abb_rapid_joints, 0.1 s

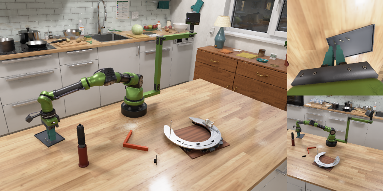R joints 58 65 -56 68 28 85 128, 36 -539 36, 0 0 -100, -100 -8 0, 12. Camera 1101 -796 747, -71 56 -42, 61 79 3
MoveAbsJ [58.3,64.7,-55.9,68.4,27.9,85.4,127.8], vmax, fine, tool0;
g_MoveTo 12.1;

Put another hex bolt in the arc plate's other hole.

MoveAbsJ [58.0,66.1,-57.6,68.1,29.7,86.0,127.1], vmax, fine, tool0;
g_MoveTo 11.8;
